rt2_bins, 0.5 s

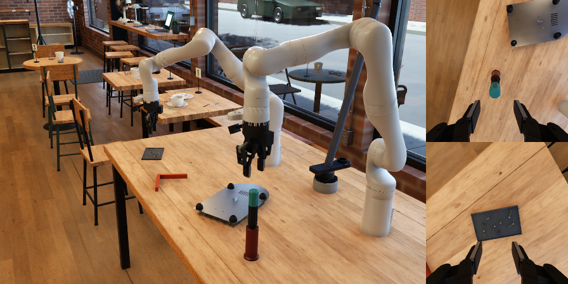R 515 -680 896, 0 0 -100, -60 -80 0, 50. L 520 265 1065, 0 -1 -100, -95 -32 1, 55. Camera 1146 1254 1576, -42 -84 -35, -90 44 0

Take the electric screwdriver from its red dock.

0 128 128 128 128 128 128 107 129 131 123 128 128 122 89
